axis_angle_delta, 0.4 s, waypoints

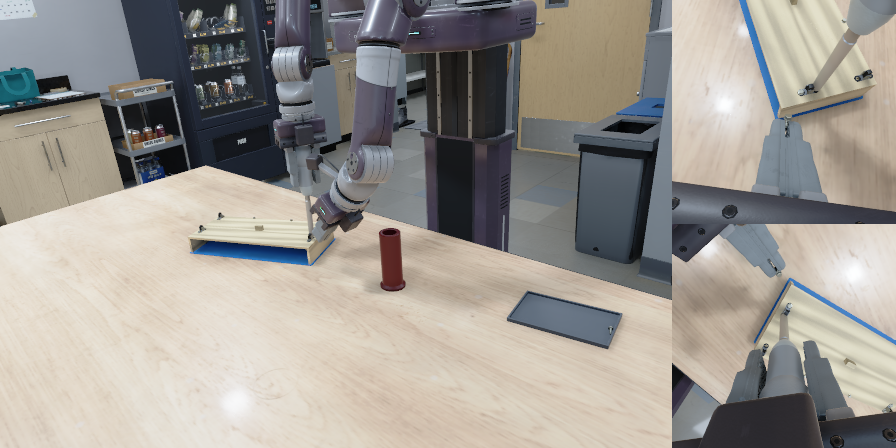R 428 7 177, 2 0 -100, 91 -42 2, 36. L 461 80 86, 0 -68 -74, -100 0 0, 2. Base. Camera 1031 804 487, -59 -70 -39, -73 67 -10

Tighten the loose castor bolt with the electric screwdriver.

right position: -0.1 0.1 -0.2; rotation: -0.01 -0.01 1.00 25.9; gripper: 0.0
left position: 0.0 0.1 0.0; rotation: 0.77 0.63 -0.06 0.5; gripper: 0.0
base: 0.0 0.0 0.0
